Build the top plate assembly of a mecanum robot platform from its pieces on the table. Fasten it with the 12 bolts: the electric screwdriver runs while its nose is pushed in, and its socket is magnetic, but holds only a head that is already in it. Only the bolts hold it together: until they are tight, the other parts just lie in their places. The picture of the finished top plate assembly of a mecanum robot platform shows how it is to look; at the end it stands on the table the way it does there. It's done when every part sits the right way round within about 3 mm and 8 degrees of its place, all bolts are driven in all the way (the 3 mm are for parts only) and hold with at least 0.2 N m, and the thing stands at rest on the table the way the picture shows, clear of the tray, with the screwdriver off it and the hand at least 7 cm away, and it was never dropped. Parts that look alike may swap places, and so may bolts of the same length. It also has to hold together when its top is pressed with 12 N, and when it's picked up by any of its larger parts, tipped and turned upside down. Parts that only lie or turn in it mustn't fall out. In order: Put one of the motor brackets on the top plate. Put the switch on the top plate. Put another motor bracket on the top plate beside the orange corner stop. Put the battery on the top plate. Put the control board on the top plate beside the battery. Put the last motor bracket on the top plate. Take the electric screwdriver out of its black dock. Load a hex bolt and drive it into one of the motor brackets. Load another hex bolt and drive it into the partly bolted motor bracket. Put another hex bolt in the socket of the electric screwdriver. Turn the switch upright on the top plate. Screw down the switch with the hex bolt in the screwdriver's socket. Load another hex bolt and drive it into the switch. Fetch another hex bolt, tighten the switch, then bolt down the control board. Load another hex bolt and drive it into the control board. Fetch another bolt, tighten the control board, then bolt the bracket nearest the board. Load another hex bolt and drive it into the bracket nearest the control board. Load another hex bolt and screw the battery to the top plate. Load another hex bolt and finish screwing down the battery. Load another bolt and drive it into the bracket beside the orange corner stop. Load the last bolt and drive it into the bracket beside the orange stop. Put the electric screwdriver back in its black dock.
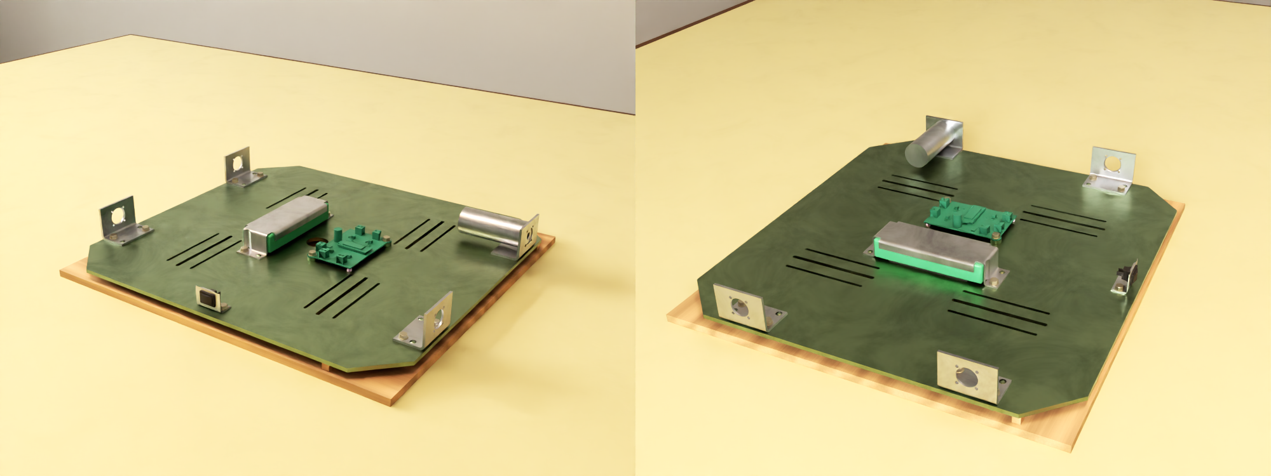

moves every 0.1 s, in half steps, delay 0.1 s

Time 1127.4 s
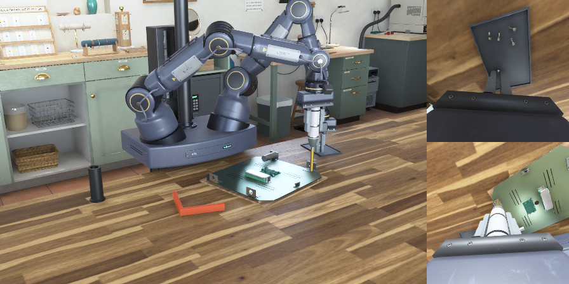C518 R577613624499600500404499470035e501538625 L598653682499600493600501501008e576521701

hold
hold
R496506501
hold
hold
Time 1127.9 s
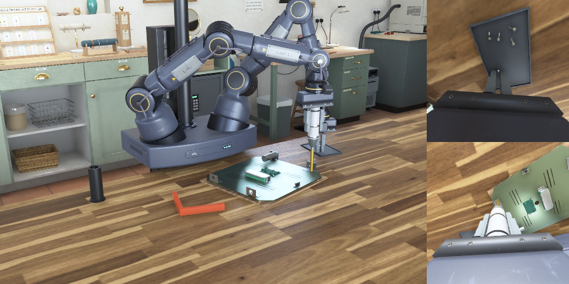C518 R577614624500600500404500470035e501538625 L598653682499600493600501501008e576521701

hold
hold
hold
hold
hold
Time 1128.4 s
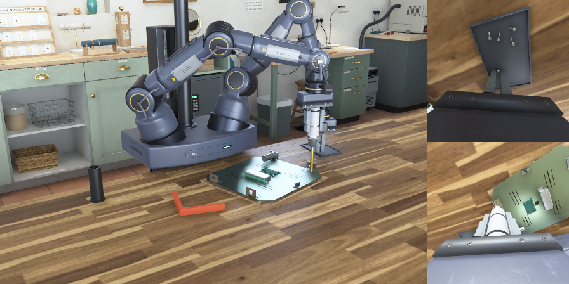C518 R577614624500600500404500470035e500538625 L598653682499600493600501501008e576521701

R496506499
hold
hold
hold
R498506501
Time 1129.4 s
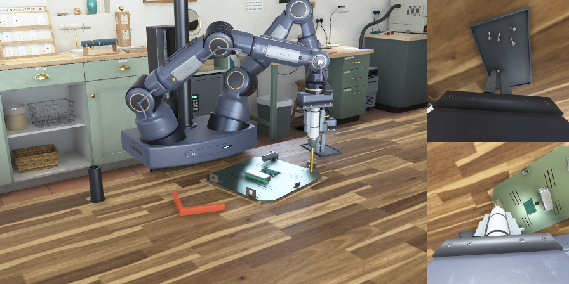C518 R577614624500600500405500470035e501538625 L598653682499600493600501501008e576521701

hold
L498498501500500500492
hold
hold
hold
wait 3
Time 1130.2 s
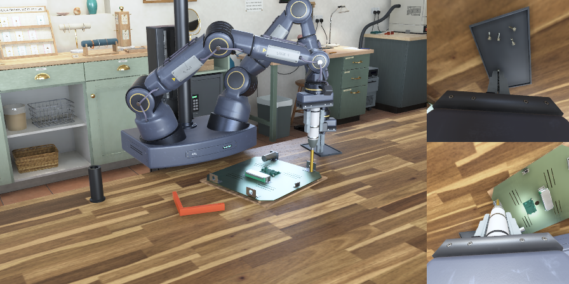C518 R577614624499600500404500470035e501538625 L598653682499600493600501501002e576521701

hold
hold
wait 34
R496504501 L498490501
R496502501 L498476501
R498496501 L495462497503494505500
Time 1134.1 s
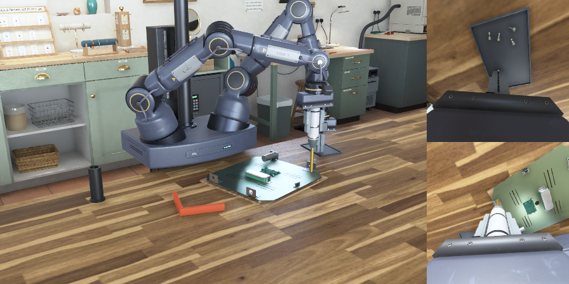C518 R577614624500600500404500470035e500538625 L598652682499600493600501501002e575520701

R498492501 L492454492509486510500
R498490501 L488458485514480515500e476484473
R496486501 L482468478518476520500
R496476501 L478474473518474522500
R496470501 L478478471518474520500
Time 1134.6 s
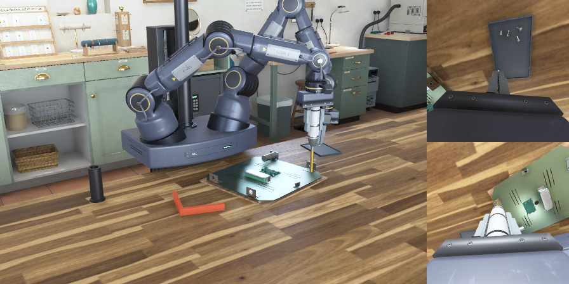C518 R577613624499600500404500470035e500537625 L596642679489599502598511516002e569515697

R496472501 L477480467518474520500
R498470501 L474482464518474520500
R498464499500498500500 L473484462516474521500
R493460498500494500500 L473486460516474521500
R491456496500490500500 L472488458516474521500
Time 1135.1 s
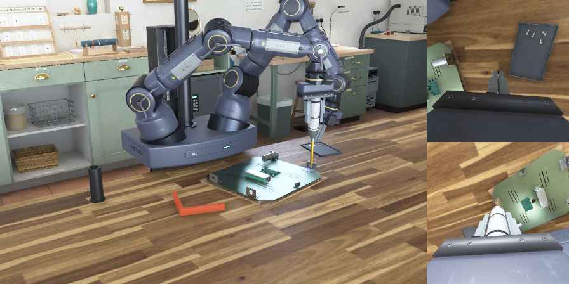C518 R577605623499600500405499470035e499535626 L590637670468594513587524543002e570518688

R488456495500488500500 L472488458516476521500
R486458493500488500500 L472490458518476520500
R485458491499488498500 L471490454518474520500
R482456488499488498500 L471490452518474520500
R480458489500488500500 L471490454516474521500
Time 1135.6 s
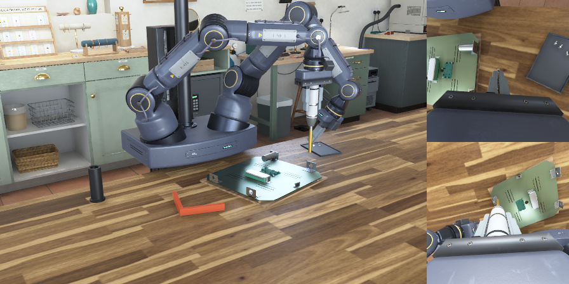C518 R575594622500600500408500460035e496532626 L582634657447583517568530567002e574524677

R479458489500488500500 L474490455516474521500
R478460487500488500500 L475490453518474520500
R477460485500488500500 L474490449518474520500
R478462487500488500500 L472490448516474521500
R477460490500488500500 L472490448516472521500
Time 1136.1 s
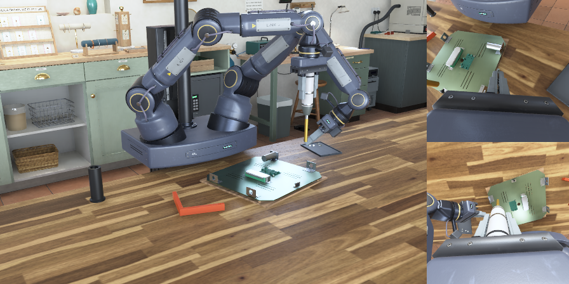C518 R570584618500600500414500450035e491528624 L576632644428568515544528585002e578532668

R476464488498488501500 L473490451516474521500
R475466484498486501500e482492486 L475490451518474520500
R473470484500486500500 L475488451518474520500
R475480484502488499500 L475488451515474519500
R480494487500488500500 L474488449515474519500
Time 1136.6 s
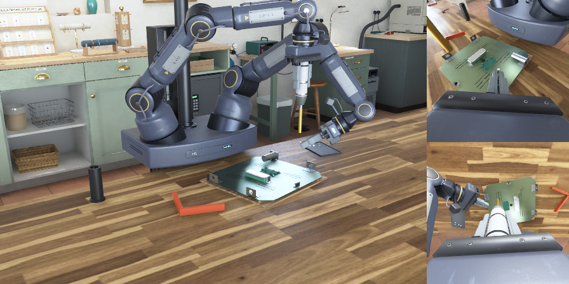C518 R564575614499600500421499439035e485524621 L569629629414550505516518597002e580540661

R485506491500490500500 L476488448516474521500
R489516497500494500500 L477488452516476521500
R491520498500496500500 L478488456515478517500
R496518499 L479486460512480513500
R496514499 L484488469506488509500
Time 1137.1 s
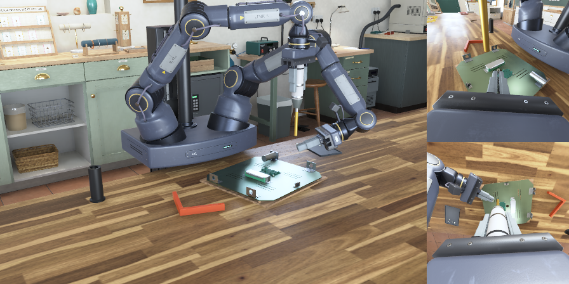C518 R560578611499600500426500433035e482523619 L563626616406534491491503600002e582546657

R496510501 L488492478503494503500
R496506501 L492496486
R496506501
R498504501
R498500501
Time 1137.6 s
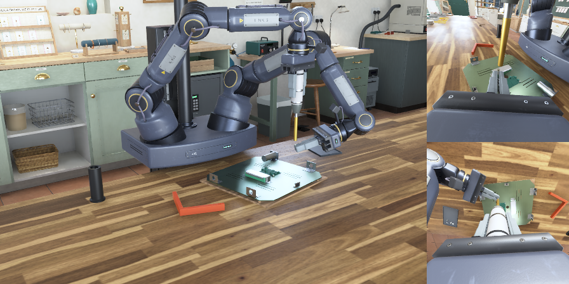C518 R560582611499600500426500433035e482523618 L561625610406531486485499599002e581547656

R496498501 L499496502
hold
hold
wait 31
R498500499
R499502498
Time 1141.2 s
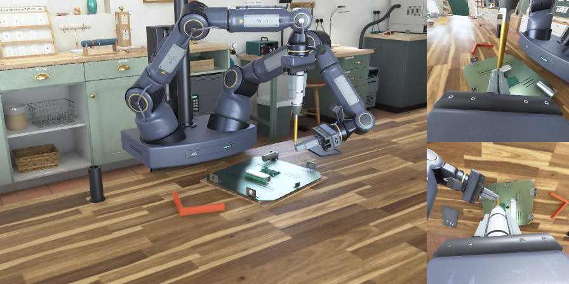C518 R560582611499600500426500433035e482523618 L561624611406531486485499599002e581546656

R498502499
R498500501
R496500501
R496500501
R498500501
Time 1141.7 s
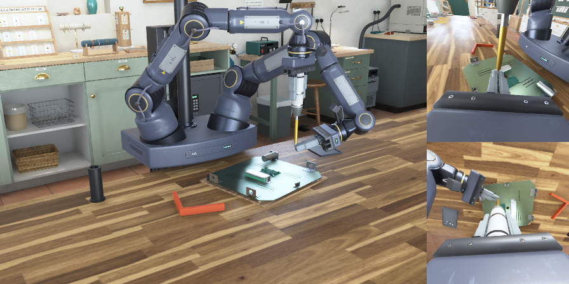C518 R561583611499600500426500433035e482523618 L561624611406531486485499599002e581546656

R498500501500496500500
R496500501500482500500
R496498501499468498500
R496498501499464498500
R496498501500462500500
